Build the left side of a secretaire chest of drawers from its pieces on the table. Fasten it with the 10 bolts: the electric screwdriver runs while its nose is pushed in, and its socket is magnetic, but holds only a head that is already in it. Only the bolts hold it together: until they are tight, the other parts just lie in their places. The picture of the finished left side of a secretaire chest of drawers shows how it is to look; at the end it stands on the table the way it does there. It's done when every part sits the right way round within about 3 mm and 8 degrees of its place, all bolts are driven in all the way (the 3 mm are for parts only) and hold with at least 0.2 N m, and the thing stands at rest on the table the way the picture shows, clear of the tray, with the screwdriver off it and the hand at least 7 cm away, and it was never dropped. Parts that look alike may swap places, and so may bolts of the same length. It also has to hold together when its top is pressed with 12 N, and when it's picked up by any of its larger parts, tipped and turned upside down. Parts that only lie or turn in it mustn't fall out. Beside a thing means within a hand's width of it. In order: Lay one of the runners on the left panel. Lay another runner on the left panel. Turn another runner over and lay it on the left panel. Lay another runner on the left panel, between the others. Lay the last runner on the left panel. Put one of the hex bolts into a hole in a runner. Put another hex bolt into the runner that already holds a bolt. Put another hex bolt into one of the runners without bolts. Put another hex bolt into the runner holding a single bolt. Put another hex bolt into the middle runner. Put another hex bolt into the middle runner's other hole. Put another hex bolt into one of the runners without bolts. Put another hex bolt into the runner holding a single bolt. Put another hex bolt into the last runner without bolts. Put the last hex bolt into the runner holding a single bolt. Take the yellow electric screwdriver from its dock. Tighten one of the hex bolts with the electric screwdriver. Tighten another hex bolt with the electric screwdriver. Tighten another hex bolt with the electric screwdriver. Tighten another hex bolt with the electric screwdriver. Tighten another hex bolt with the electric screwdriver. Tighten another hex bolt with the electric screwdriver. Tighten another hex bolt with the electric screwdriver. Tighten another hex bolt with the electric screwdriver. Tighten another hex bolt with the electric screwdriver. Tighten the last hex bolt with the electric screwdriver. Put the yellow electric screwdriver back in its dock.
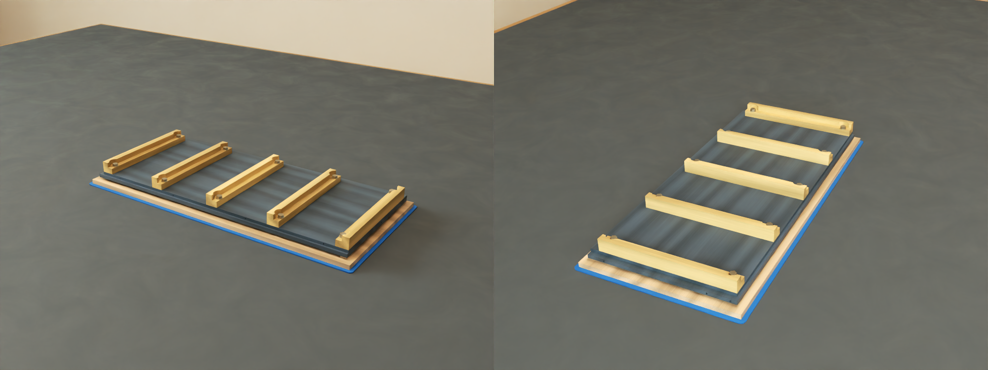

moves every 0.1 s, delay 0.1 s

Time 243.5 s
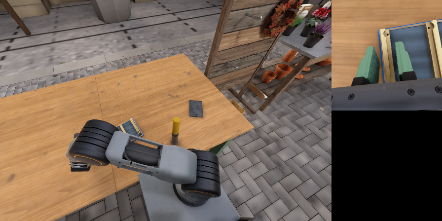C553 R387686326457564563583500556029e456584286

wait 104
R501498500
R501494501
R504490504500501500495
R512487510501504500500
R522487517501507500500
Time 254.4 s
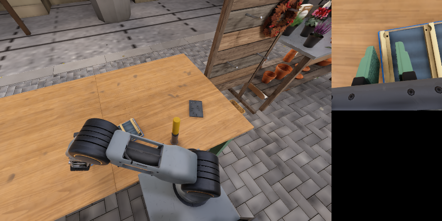C553 R387684326457564563583500556029e456582287

R532491525501510500500
R540496530501512500500
R544499532501514499500
R546500532501514499500
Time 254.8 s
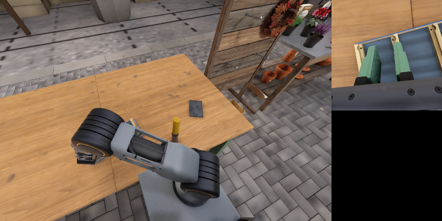C553 R400680336466563569589499545024e460576291

R546499532502514500500
R546499531502514500500
R547498530502514499503
R549499529501514499500
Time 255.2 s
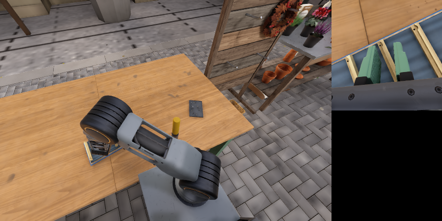C553 R419680349481562576597499526024e464573298

R549499528501514500500
R548500528501514500500
R549501526502514499497
R550501524502514499500
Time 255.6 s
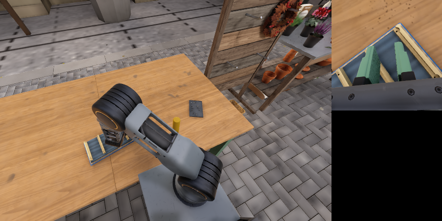C553 R440679362497561579600498506027e470570306

R550500524501514500500
R550500524501513500500
R551500522501513499500
R551499520502514499500
